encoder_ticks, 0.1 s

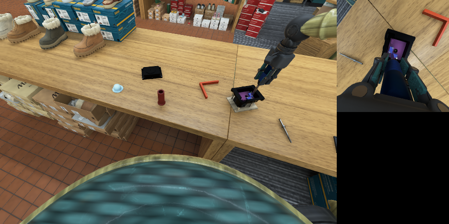R joints 148 50 17 108 -61 -61 -76, 684 -432 196, 1 1 -100, 97 24 2, 31. Torso joints 574. Base. Camera 124 3 653, 59 3 -81, 6 -100 0
3731,2613,2247,3274,1356,1353,1185,31,574,0,0,2048

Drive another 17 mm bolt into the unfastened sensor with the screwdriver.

3730,2613,2246,3276,1355,1355,1187,0,574,0,0,2048
